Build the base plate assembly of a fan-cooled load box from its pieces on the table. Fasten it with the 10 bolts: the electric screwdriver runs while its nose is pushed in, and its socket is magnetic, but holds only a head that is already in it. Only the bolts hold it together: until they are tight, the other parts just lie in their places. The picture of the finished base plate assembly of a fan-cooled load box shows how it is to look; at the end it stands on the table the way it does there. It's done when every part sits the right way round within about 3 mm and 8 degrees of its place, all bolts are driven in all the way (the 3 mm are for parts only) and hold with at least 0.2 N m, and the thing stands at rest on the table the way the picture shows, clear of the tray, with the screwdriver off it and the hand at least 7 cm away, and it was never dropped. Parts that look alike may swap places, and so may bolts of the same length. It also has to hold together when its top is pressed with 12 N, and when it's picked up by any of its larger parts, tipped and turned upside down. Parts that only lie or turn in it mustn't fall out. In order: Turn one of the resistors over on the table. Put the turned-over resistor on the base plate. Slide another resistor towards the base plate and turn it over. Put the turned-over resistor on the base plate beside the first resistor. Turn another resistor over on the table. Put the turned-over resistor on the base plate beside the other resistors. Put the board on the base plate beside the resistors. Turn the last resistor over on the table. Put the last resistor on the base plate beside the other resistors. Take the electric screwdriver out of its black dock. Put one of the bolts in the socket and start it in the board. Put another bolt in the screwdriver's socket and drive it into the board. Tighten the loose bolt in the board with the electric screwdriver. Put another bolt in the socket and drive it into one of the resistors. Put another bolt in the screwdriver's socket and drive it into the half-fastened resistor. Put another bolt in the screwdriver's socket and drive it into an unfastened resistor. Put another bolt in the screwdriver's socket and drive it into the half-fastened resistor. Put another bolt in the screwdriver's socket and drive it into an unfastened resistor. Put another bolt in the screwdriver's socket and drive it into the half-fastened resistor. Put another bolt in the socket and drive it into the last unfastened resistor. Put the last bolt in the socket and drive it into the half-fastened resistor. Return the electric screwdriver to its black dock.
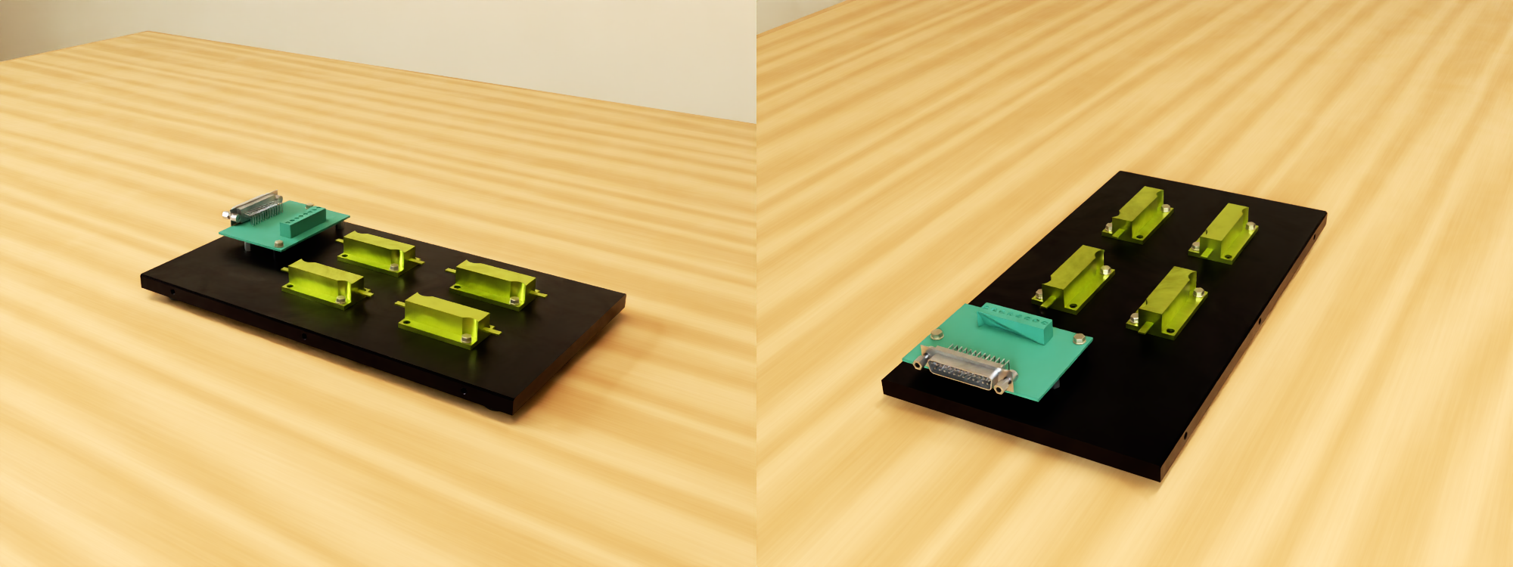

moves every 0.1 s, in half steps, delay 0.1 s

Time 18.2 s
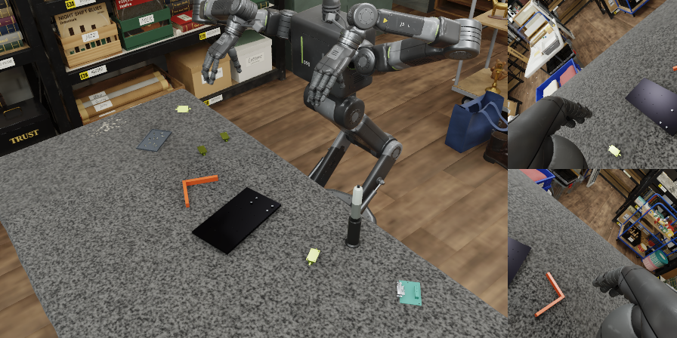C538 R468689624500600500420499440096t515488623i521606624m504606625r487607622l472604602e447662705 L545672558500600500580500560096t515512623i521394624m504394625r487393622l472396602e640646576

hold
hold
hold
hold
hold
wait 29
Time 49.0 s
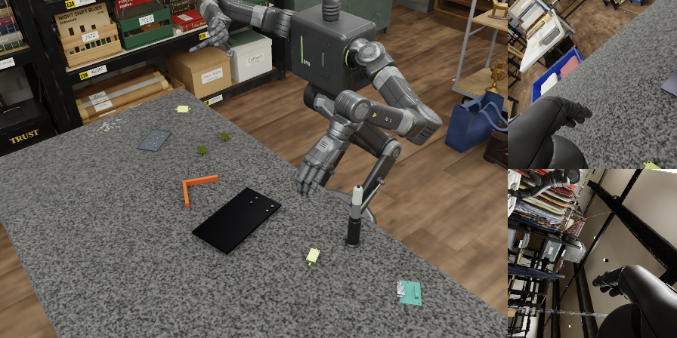C538 R454658613441508420570456444096t515488623i521606624m504606625r487607622l472604602e448667742 L533709505500600500580500560096t515512623i521394624m504394625r487393622l472396602e612698552

R464524514508518464500
R464526514508518464500
R464526516508518464500
R466530518508518464500
R469532519508520464500
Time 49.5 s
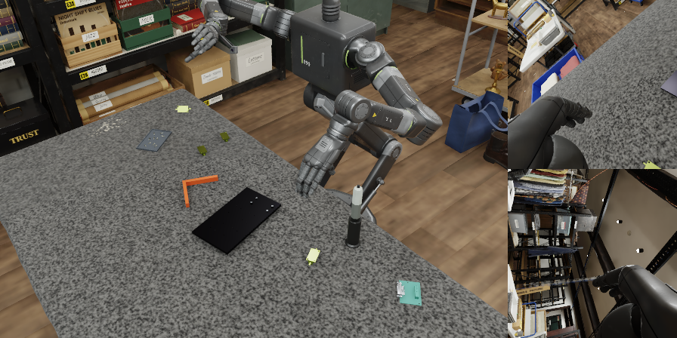C538 R444666616436534431544442431096t515488623i521606624m504606625r487607622l472604602e450663744 L533709505500600500580500560096t515512623i521394624m504394625r487393622l472396602e612698552

R471532521508520464500e509480505
R471532521509520466500
R473534521509520466500
R475536520509520466500
R476536524509520466500
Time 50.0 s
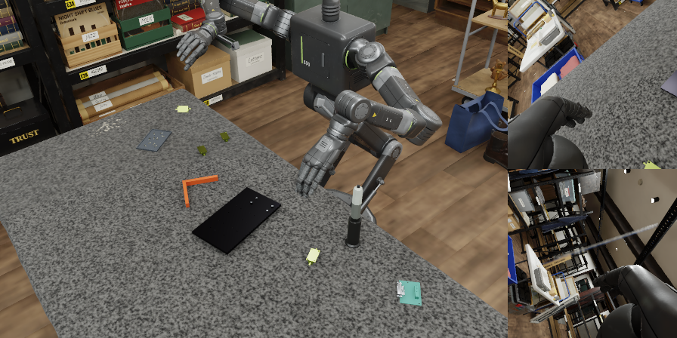C538 R437676621440558445513439422096t515488623i521606624m504606625r487607622l472604602e451659745 L533709505500600500580500560096t515512623i521394624m504394625r487393622l472396602e612699551

R476534528509522466500
R479532532509524466500
R486534535509524468500e507486507
R488536535509522468500
R490538534509522468500
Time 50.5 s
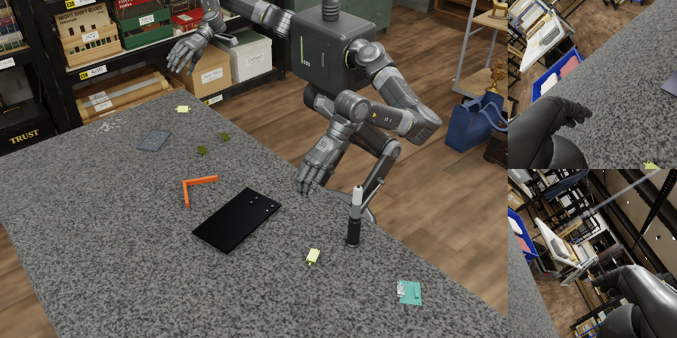C538 R432686629450578461480446418096t515488623i521606624m504606625r487607622l472604602e452657746 L533709505500600500580500560096t515512623i521394624m504394625r487393622l472396602e612699551

R490538536511524468500
R490536536511522472500
R494522523507514483500
hold
hold
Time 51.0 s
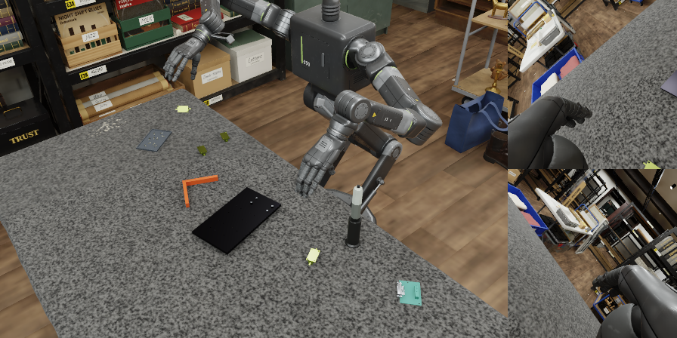C538 R431695636464590474456459420096t515488623i521606624m504606625r487607622l472604602e453657748 L533709505500600500580500560096t515512623i521394624m504394625r487393622l472396602e612699552

hold
hold
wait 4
R500508512503506491500
R500522526507516481500
R500530538510524474500
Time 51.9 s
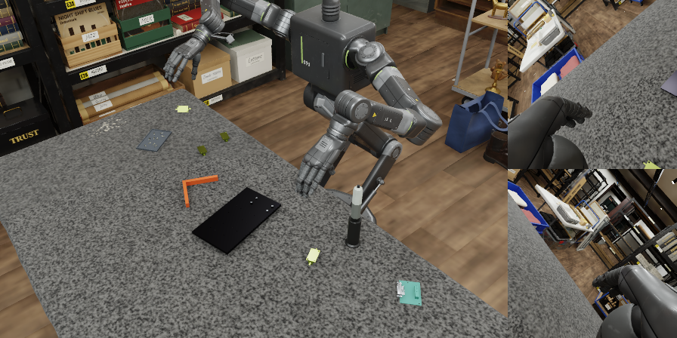C538 R431696637466591476452462421096t515488623i521606624m504606625r487607622l472604602e453657747 L533709505500600500580500560096t515512623i521394624m504394625r487393622l472396602e612699551

R503532544511526472500e505492503
R505532544513526469500
R505532544515526471500
R505530542514524473500
R504526538512524476500
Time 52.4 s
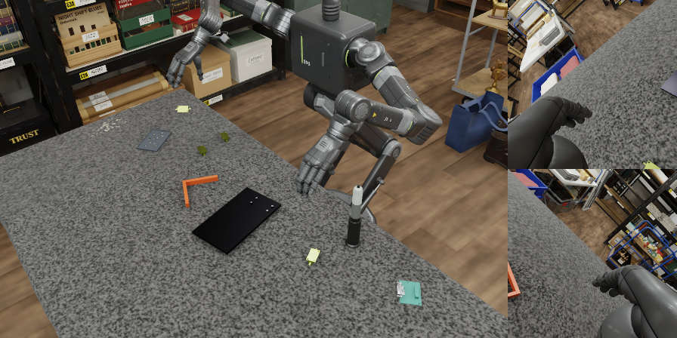C538 R432705648486599493429485431096t515488623i521606624m504606625r487607622l472604602e454656748 L533709505500600500580500560096t515512623i521394624m504394625r487393622l472396602e612698552

R505520532510520478500
R506512523508512485500
R504506513505506493500
hold
hold
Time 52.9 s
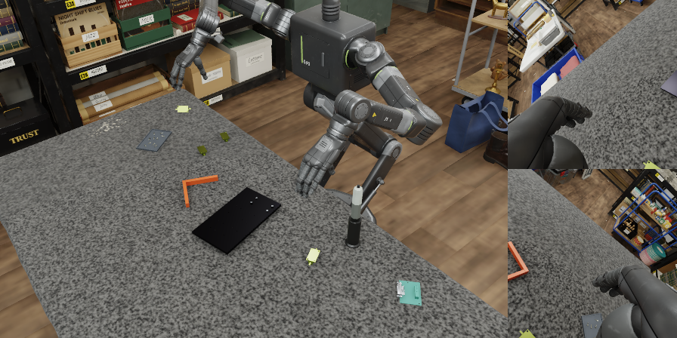C538 R434709654499600500420500440096t515488623i521606624m504606625r487607622l472604602e454656749 L533709505500600500580500560096t515512623i521394624m504394625r487393622l472396602e612698552

R500498502
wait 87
Rr500497501
Ri501500500m501500500r500476499l501488505
Ri502500500m502500500r501442481l505457504
Rr502439455l507437481
Ri502500500r502460450l505449457
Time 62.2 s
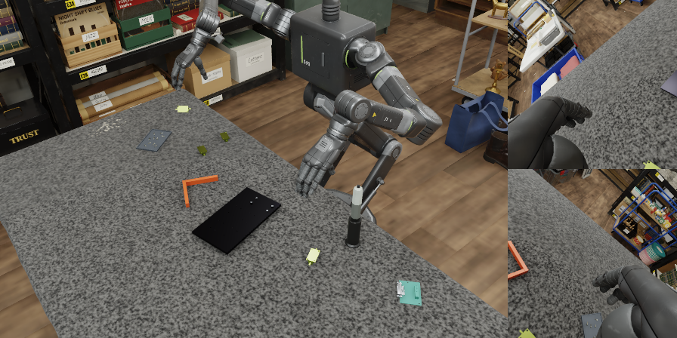C538 R434709654499600500420500440096t515488623i522605624m505606625r487579620l473589608e454656749 L533709505500600500580500560096t515512623i521394624m504394625r487393622l472396602e612698552

Rl503476457
Rr501499488
Rr501500497l501501491
Rr501500498
Rr500500498l500501497
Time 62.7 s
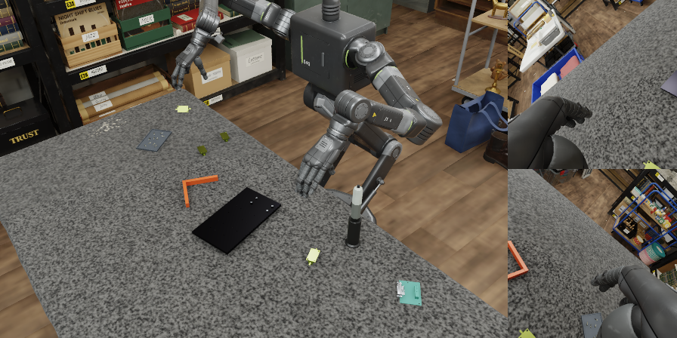C538 R434709654499600500420500440096t515488623i524605624m506606625r490539570l479538563e454656749 L533709505500600500580500560096t515512623i521394624m504394625r487393622l472396602e612698552

Rr500500498
Rr500500498
hold
R500506502t500502501i500499501m500498500
R501518504500502500500r500501499
R503542506500506500500t500504501i500493501m500495500e495508497
R506570511500512500500t500506501i500495501m500495500
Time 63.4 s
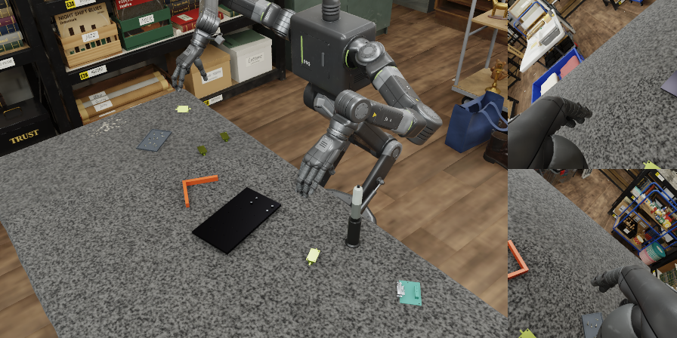C538 R434711654499600500420500440096t515489623i524604625m506605625r490539567l479539560e454656748 L533709505500600500580500560096t515512623i521394624m504394625r487393622l472396602e612698552

R509594515500514500500t500507501i500492500m500490500
R511608514498516500500t500506500i500495498m500495500
R510612512498516500500t500509500m500492500
R510612511500518500500t500511500i500494499m501489500e478556475
R508608509500516500500t500512500i500490500m501488500 Le500500500
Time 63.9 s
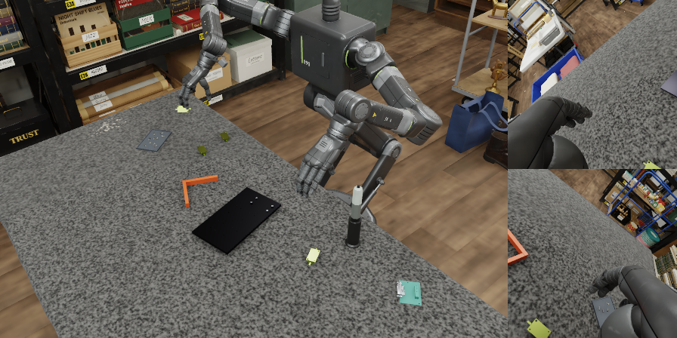C538 R436734657499600500413499451079t515499624i523592625m506595625r490540567l479539560e450664746 L533709505500600500580500560096t515512623i521394624m504394625r487393622l472396602e612698552

R506602511500516500500t500511500i500488500m500488500e482560479
R504578512498512500500t500510500i500490500m500494500 Le504492501
R506562513500510500500t500503500i500495500m500495500e492540489
R501524506t500502500i500497500m500496500 Le505488503
R503518506t500499500i500499500m500499500
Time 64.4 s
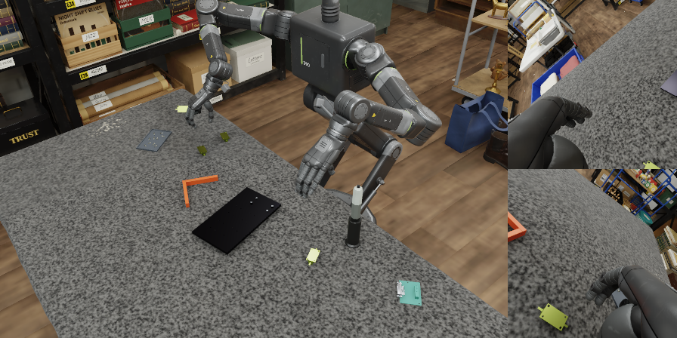C538 R437756658499600500408499461050t515514625i523578625m506581625r490540567l479539560e446676740 L533709505500600500580500560096t515512623i521394624m504394625r487393622l472396602e612698552

Rt500509499i500495499m500496499r500500498l500500499
Rt501520497i499489499m500491498r500500497l500500497
Rt502527494i499487498m499487497l501500497
Rt499495501i500504501m500502501r500500501l500500501
Rt499486502i501509501l500500502
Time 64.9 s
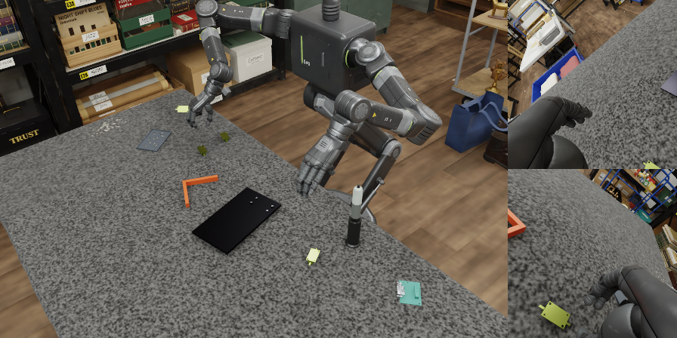C538 R437759659499600500407499462023t516531622i523568624m506570624r490540564l479539557e446678740 L533709505500600500580500560096t515512623i521394624m504394625r487393622l472396602e612698552

hold
hold
hold
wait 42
R500502502
R502510498
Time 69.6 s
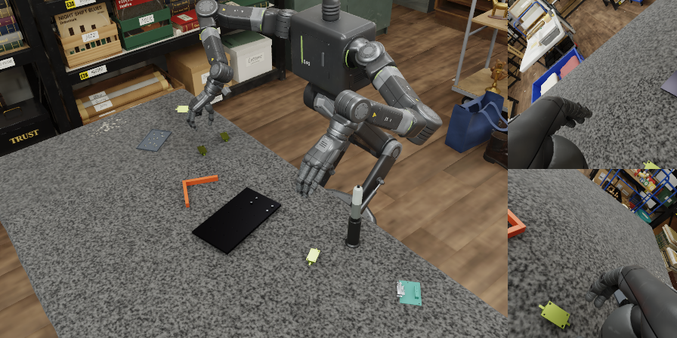C538 R437759659499600500407499462044t515517624i524577625m506577625r490540566l478539559e446678740 L533709505500600500580500560096t515512623i521394624m504394625r487393622l472396602e612698552

R503524493
R504540489
R506554487500502500500e490524463
R504562485
R504560487
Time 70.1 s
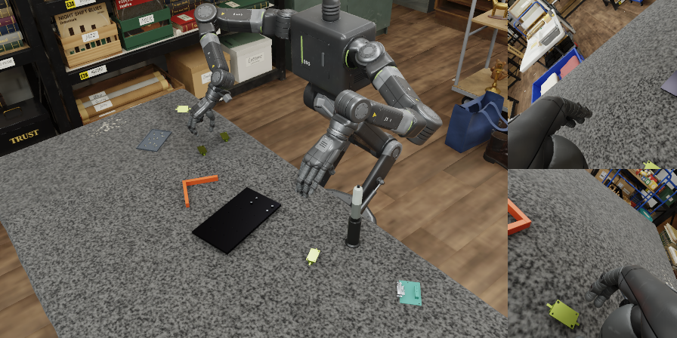C538 R438767657499600500407500463044t515517624i524577625m506577625r490540566l478539559e444682735 L533709505500600500580500560096t515512623i521394624m504394625r487393622l472396602e612699552

R503548491
R502536498
R500528502
R498520502
R500512502e503520506
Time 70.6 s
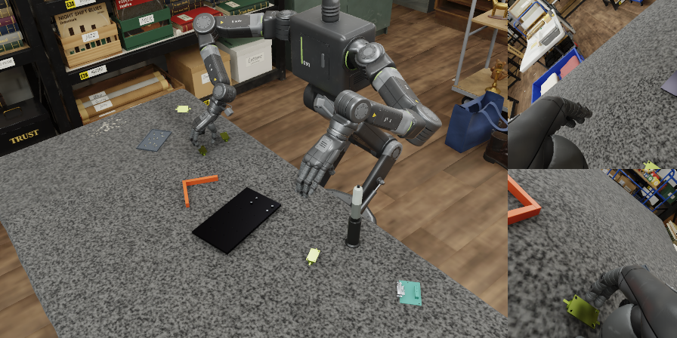C538 R438779654499600500407499463044t515517624i524577625m506577625r490540566l478539559e443689729 L533709505500600500580500560096t515512623i521394624m504394625r487393622l472396602e612699551

R500506502
hold
hold
R500502502
R500504502
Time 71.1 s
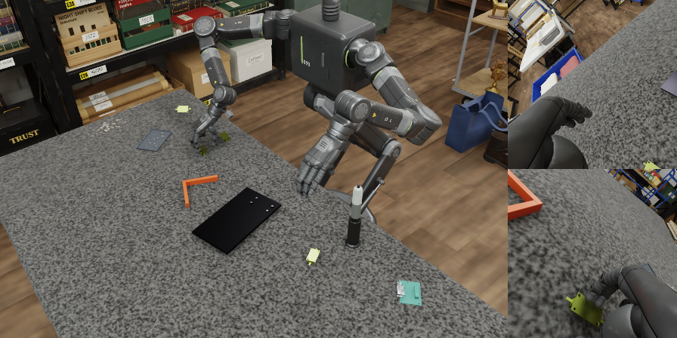C538 R438781654499600500407499463044t515517624i524577625m506577625r490540566l478539559e444692730 L533709505500600500580500560096t515512623i521394624m504394625r487393622l472396602e612699552

R500504502
R500504502
R498502500m500499500
R498502498m500498500
R496502499
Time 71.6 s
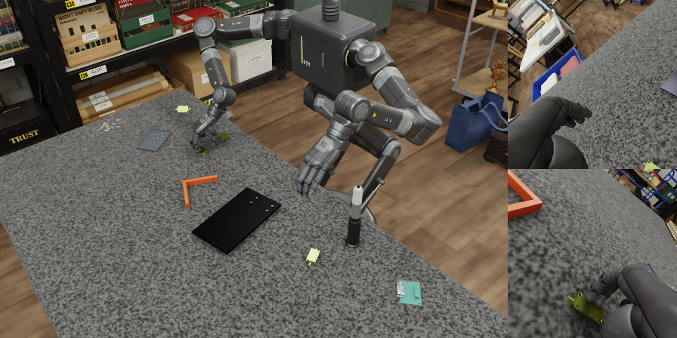C538 R438781654499600500407499463045t515517624i524577625m506579625r490540566l478539559e444692730 L533709505500600500580500560096t515512623i521394624m504394625r487393622l472396602e612699552

R494502501
R492504501m500498500
R492504501m500498500
R494504499
R494504499m500500499
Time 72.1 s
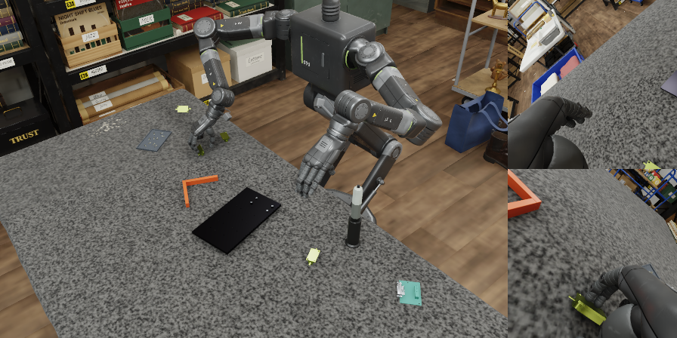C538 R436783654499600500407499463044t515517624i524577625m506576625r490540566l478539559e444693729 L533709505500600500580500560096t515512623i521394624m504394625r487393622l472396602e612699551

R492504499m500501500
R494504499
R496502499
R496500499
R494496499
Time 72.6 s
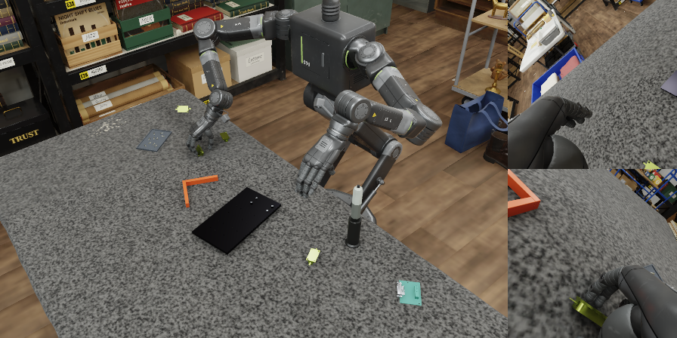C538 R435784653499600500407500463045t515517624i524577625m506577625r490540566l478539559e444694728 L533709505500600500580500560096t515512623i521394624m504394625r487393622l472396602e612699551

R494494499
hold
hold
R500496502
hold
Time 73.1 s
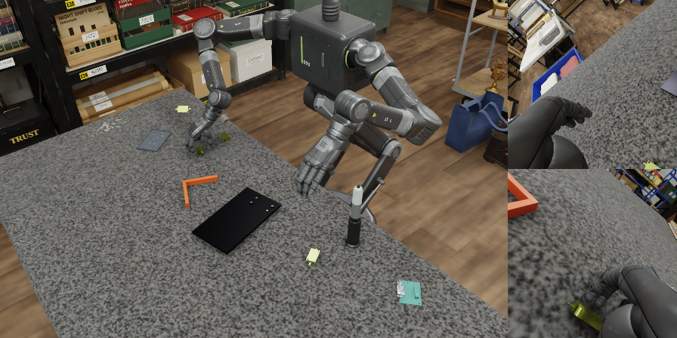C538 R434784652499600500407500463045t515517624i524577625m506577625r490540566l478539559e444693728 L533709505500600500580500560096t515512623i521394624m504394625r487393622l472396602e612699552

hold
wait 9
R500496502
R499484506t500508499i500496499m500496499r500500499
R496468511t501517497i499492499m500492498r500500497l501500497
R489450516t502528493i499486498m499486496
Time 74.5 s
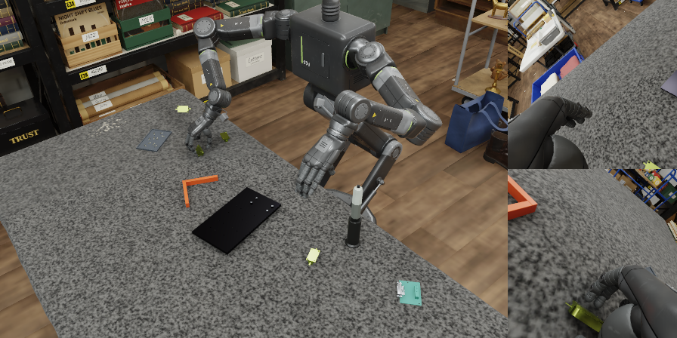C538 R433782653499600500407499463039t515520624i524575625m506575625r490540565l478539559e444693729 L533709505500600500580500560096t515512623i521394624m504394625r487393622l472396602e612699552

R487444516t502525492i499486497m499487496r500500497
R488452514t502524491i499485496m499486496r500500497l501500498e502470524
R494466511i499488497m500489497l500500498
Rt498479508i501508503m501507504r500500499l500500499
Rr499501504l499501503
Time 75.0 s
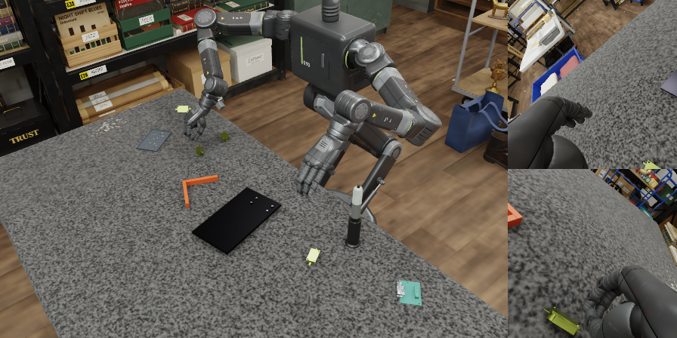C538 R431771656499600500407499463000t517551616i523558622m506556620r491540561l479539555e444686735 L533709505500600500580500560096t515512623i521394624m504394625r487393622l472396602e612699551

R500498502
hold
Rm500501501r500500502l500500501
hold
Rl501499501
hold
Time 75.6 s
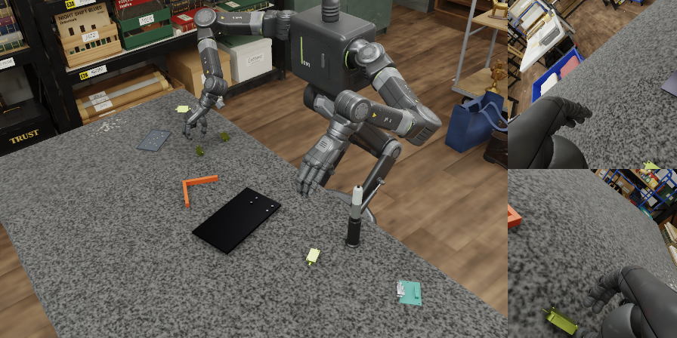C538 R431771656499600500407499463026t515527624i523567625m506568625r490540566l479539559e444686735 L533709505500600500580500560096t515512623i521394624m504394625r487393622l472396602e612699551

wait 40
R500500502
R502504500499500504500
R506512497495500509500
R509524492494500515500
R511532490493500517500
R509534490494500515500
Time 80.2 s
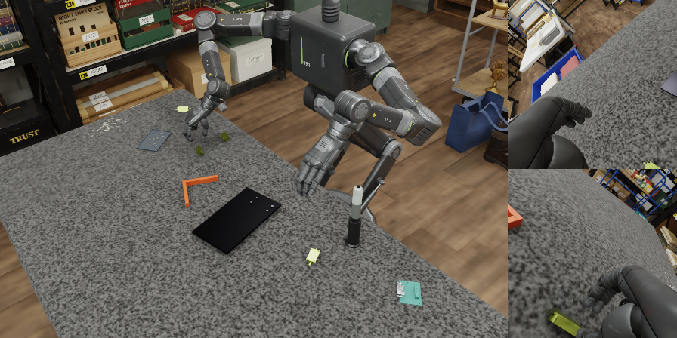C538 R431773655494600498407494463026t515527624i523567625m506568625r490540566l479539559e444689734 L533709505500600500580500560096t515512623i521394624m504394625r487393622l472396602e612699551

R505530495495500509500
R502524500e500512488
R500518502
R500514502
R500510502
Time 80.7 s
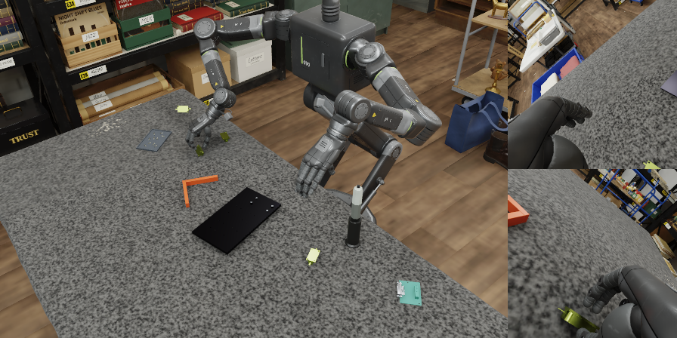C538 R432780653487599495408486463026t515527624i523567625m506568625r490540566l479539559e444694730 L533709505500600500580500560096t515512623i521394624m504394625r487393622l472396602e612699551

hold
hold
Rt500502500i500498500m500496500
Rt500504501i500497501m500495500
hold
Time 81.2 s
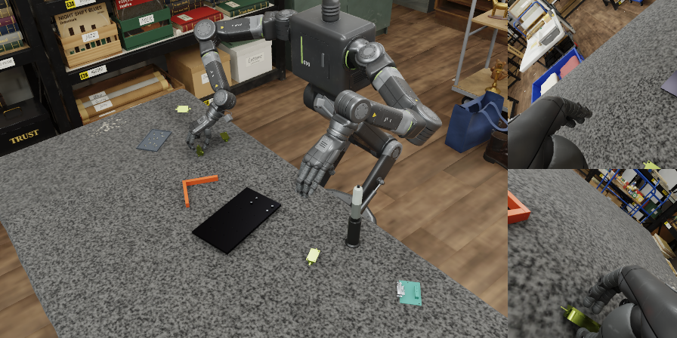C538 R432782653487599495408486463024t515527624i523567625m506566626r490540566l479539559e444695730 L533709505500600500580500560096t515512623i521394624m504394625r487393622l472396602e612699551

Rt500501500m500499500
Rt500506498i500497499m500497499r500500499
Rt499501500m500499500r500499500
Rt499503500i500495500m500497500
Rt500502500m500496500
Rt500505500i500496500m500495500
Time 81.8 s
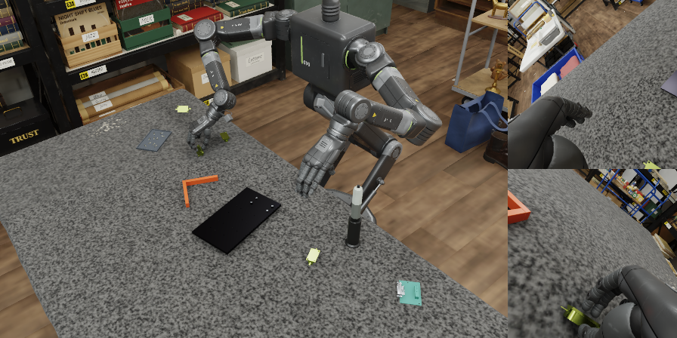C538 R432782653487599495408486463013t515533624i524561625m506561625r490540566l479539559e444695730 L533709505500600500580500560096t515512623i521394624m504394625r487393622l472396602e612699551

Ri500494500m500495500r500501500
Rt500504500i500494500m500495500
Rt500505500i500495500m500497500
Rt500505500i500499500m500501500
Rt500503499i500498499m500499499
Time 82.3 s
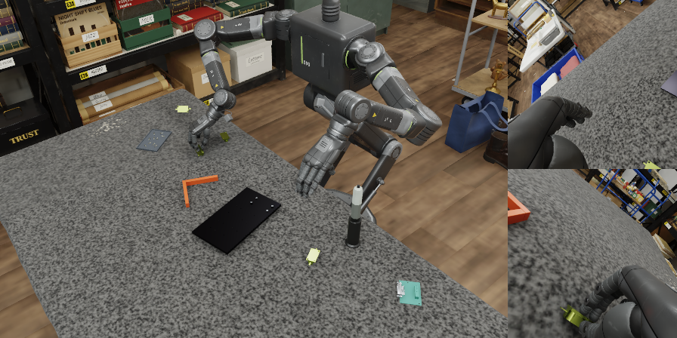C538 R432782653487599495408486463003t515537625i524555626m506555626r490540566l479539559e444695730 L533709505500600500580500560096t515512623i521394624m504394625r487393622l472396602e612699551

Rt500505498i499495498m500496498r500500499
Rt501508496i498492497m499493497r500500497l500500498
Rt501512496i498492497m499493497
Rr500500497l501500497
Ri499494498r500500497
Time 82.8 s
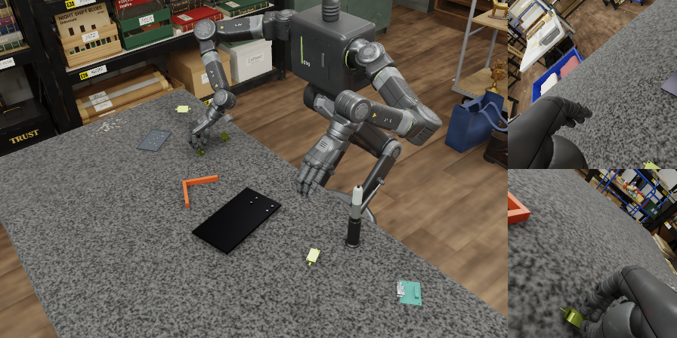C538 R432782653487599495408486463001t515538624i523554625m506554625r490540563l479539558e444695730 L533709505500600500580500560096t515512623i521394624m504394625r487393622l472396602e612699551

Rl501501498
Rr500500497l500500498
Rl500500498
Rr500500497l500500498
Rl500501498
Rr500501498l500501498
Rr500501498l500501498
hold
Rr500501499l500501499
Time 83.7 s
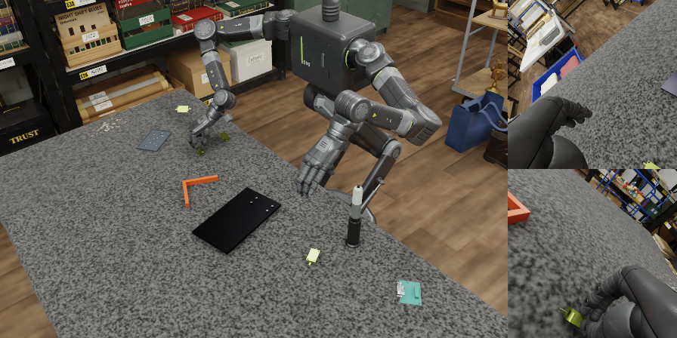C538 R432782653487599495408486463001t515538624i524554626m506555625r490541557l478541552e444695730 L533709505500600500580500560096t515512623i521394624m504394625r487393622l472396602e612699551

hold
Rr499502499
hold
hold
Rt502511496
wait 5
Ri498493498m500494498
hold
hold
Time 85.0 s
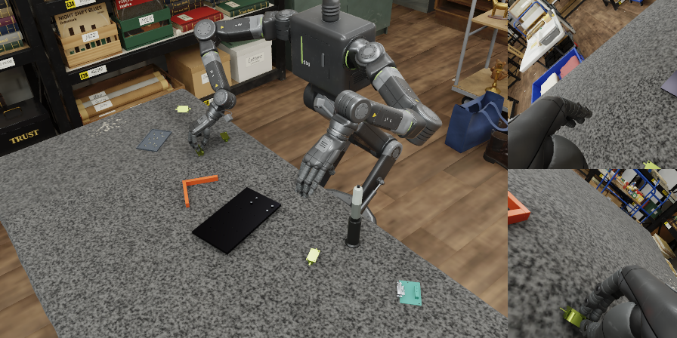C538 R432782653487599495408486463001t515538624i524554626m506554625r490543556l478542551e444695730 L533709505500600500580500560096t515512623i521394624m504394625r487393622l472396602e612699551

hold
hold
hold
hold
hold
hold
hold
hold
hold
hold
Rt501511496
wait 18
Rm499494497
hold
hold
hold
hold
hold
hold
hold
hold
hold
hold
Rt501511497
hold
hold
Ri499494497
hold
hold
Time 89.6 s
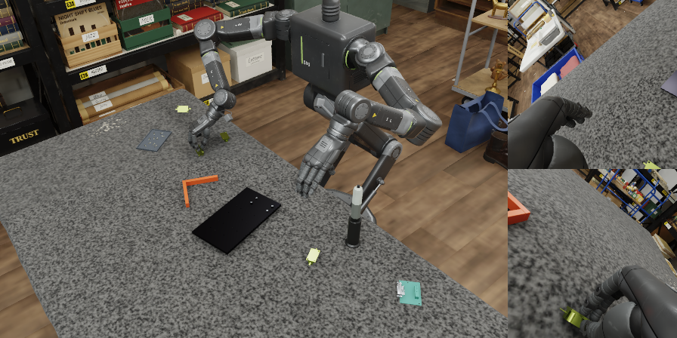C538 R432782653487599495408486463001t515538624i524553626m506554625r490543556l478542551e444695730 L533709505500600500580500560096t515512623i521394624m504394625r487393622l472396602e612699551

hold
hold
hold
hold
hold
hold
hold
hold
hold
hold
hold
hold
hold
hold
hold
hold
Rt501511496
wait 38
R500502502502500498500
R498502502505500491500
R494502501507500483500
R491500497510500474500
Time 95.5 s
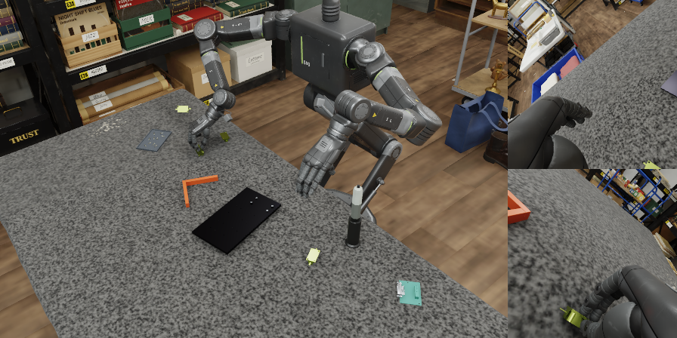C538 R432782653489599496408488463001t515538624i524553625m506554625r490543556l478542551e444694729 L533709505500600500580500560096t515512623i521394624m504394625r487393622l472396602e612699551

R488500498511500468500i499495498m500494497
R486500498512500465500
R486500498514500463500e496472474
R486502498516500463500i499496499
R484502499516500461500
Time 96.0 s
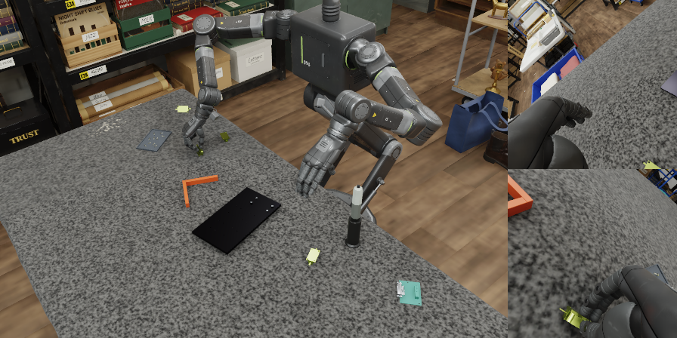C538 R430781652515599507408516464001t515537624i524552625m506554625r490543556l478542551e443689727 L533709505500600500580500560096t515512623i521394624m504394625r487393622l472396602e612699551

R484502499514500461500
R486504498514500463500
R486504498514500463500
R486504498514500463500
R488504498514500465500
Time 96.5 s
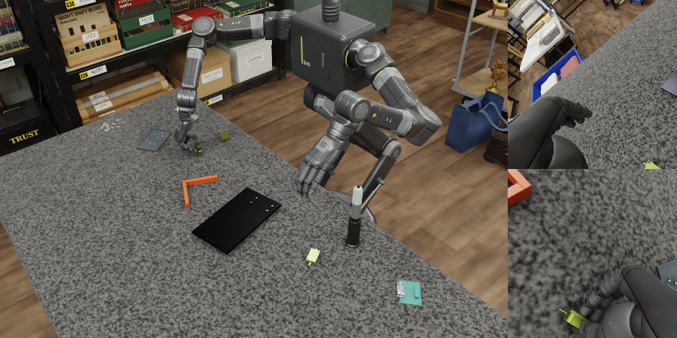C538 R428781651546587519419550468001t515537624i524552625m506553625r490543556l478542551e443689718 L533709505500600500580500560096t515512623i521394624m504394625r487393622l472396602e612699551

R489504498511500472500
R492502499505498483500
R494500499m500495498
R494500499i499495498
R494500499t501513496
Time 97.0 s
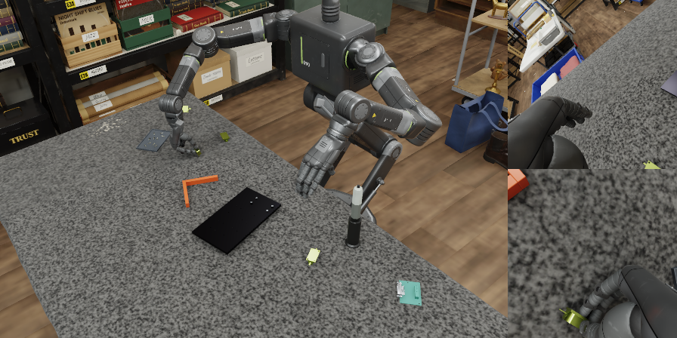C538 R426782650562574525431567472001t515537624i524552625m506553624r490543556l478542551e444695710 L533709505500600500580500560096t515512623i521394624m504394625r487393622l472396602e612699551

R492502499
R492502499t501508497i499498499m500498499
R492502499t500502499i500501500m500501500
R492502499t500501499
R490500500t501500500i500503501m500502501
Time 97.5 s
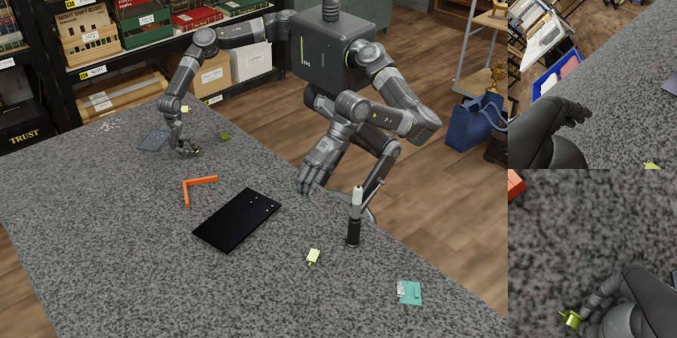C538 R424782650562574525431567472001t514535625i523551625m507551624r490543556l478542551e444696708 L533709505500600500580500560096t515512623i521394624m504394625r487393622l472396602e612699551

R488498498t500501500i500502501
R488498498t500501500i500502500m500502500e501498484
R487496496t500495500i500508500m500508500r500499501l500499501
R487490496t500493500i500510500m500510500r500499502l500500503
R489488496t500494500m500509501r500498506l500499503
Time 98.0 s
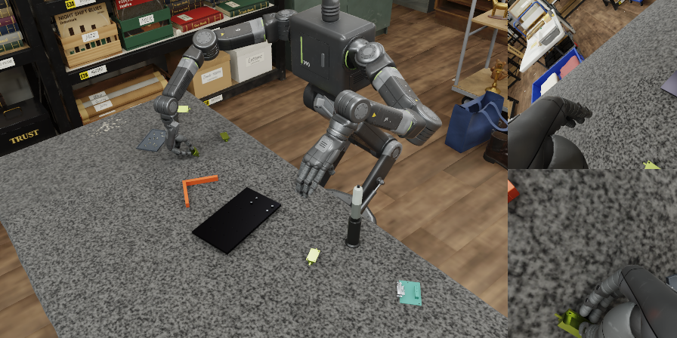C538 R421782649562574525431567472006t515534625i524555625m507555625r490543556l478542551e445696705 L533709505500600500580500560096t515512623i521394624m504394625r487393622l472396602e612699551

Rt500498499i500505500r500499504l501498506
Rr501497504
Rt500501500r500498503l500500503
Rr500499503l500500502
hold
